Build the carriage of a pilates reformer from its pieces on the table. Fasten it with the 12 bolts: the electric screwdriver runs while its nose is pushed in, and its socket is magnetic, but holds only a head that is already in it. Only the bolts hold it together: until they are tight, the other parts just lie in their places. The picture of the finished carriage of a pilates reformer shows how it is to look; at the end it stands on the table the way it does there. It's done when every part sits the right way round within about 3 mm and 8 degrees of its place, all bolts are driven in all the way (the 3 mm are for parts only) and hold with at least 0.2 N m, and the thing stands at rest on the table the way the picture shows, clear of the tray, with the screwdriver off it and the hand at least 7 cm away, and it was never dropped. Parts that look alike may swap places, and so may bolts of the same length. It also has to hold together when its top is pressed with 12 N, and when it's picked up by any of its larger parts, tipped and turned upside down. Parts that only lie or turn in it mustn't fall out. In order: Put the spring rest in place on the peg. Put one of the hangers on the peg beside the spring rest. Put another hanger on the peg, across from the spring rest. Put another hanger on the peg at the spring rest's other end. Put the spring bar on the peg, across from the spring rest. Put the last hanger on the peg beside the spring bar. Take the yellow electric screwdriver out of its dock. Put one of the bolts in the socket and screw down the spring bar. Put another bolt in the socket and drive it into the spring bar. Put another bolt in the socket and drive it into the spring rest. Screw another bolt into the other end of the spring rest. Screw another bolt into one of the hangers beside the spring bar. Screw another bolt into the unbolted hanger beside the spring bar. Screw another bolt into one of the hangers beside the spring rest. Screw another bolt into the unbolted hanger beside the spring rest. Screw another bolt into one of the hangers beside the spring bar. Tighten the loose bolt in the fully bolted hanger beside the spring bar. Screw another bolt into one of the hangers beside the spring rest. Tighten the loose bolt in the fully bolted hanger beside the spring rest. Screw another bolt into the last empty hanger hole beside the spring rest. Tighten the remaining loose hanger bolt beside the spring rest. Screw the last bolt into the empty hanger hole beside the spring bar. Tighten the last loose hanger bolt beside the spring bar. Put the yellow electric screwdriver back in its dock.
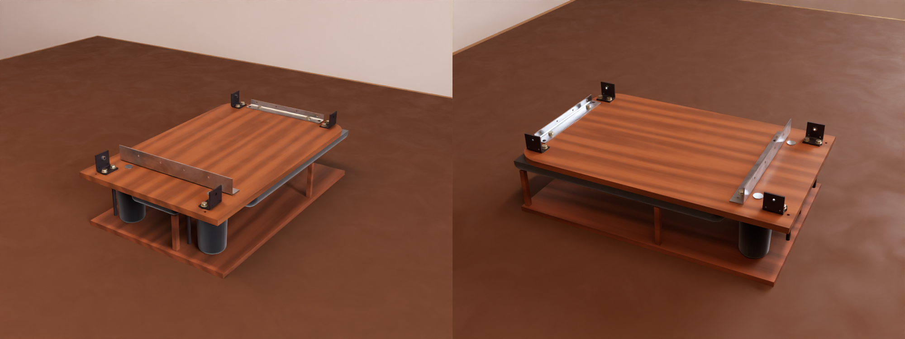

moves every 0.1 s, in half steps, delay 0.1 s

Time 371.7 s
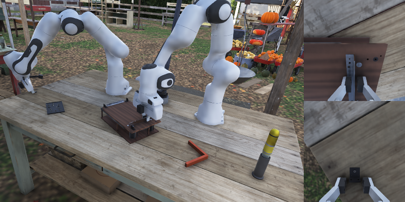C526 R302663590528594518555500417030e381539584 L503644489500600501565500424011e570507522

hold
hold
hold
hold
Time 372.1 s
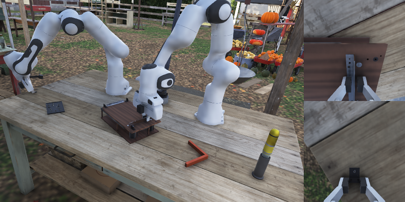C526 R302663590527594519555501417019e381539584 L503644489500600501565500424011e570507522

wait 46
R500496500
R499480498 L500492500
R502462496499502498500 L500484500
R519444485499508493500 L500472500
